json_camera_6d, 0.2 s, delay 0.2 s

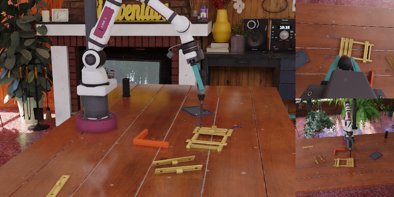R 210 -51 1620, 32 94 13, -26 22 -94, 33. Camera 514, -1 -97 -23
{"arm": {"position": [0.210, -0.051, 1.620], "rotation": [0.911, -0.269, -0.312, -0.256, 0.223, -0.941], "gripper": 0.033}}

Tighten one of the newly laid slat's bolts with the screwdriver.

{"arm": {"position": [0.195, -0.031, 1.595], "rotation": [0.901, -0.257, -0.349, -0.301, 0.209, -0.931], "gripper": 0.000}}
